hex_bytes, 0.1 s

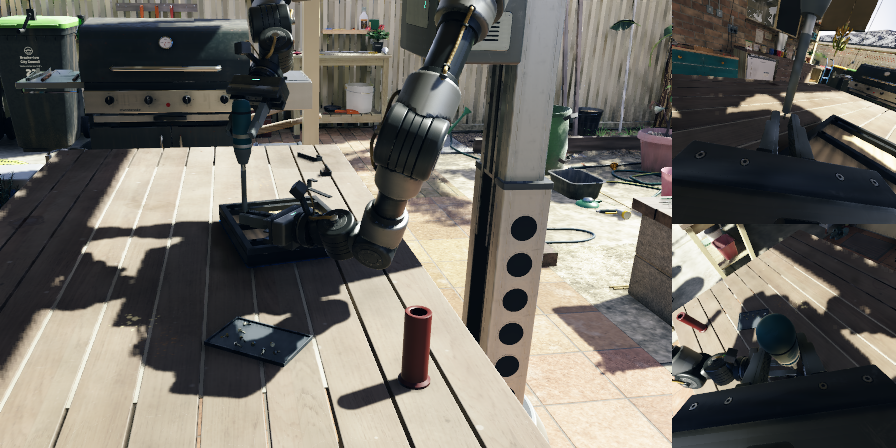R -176 257 1228, -26 64 -72, -94 0 34, 36. L -168 434 1226, -88 2 48, 48 0 88, 13. Base. Camera 543, 1 34 94, 100 -2 0

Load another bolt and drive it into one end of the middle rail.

8088047F6800800800FF07FA7F17AE7FF7E57D4E10800800800
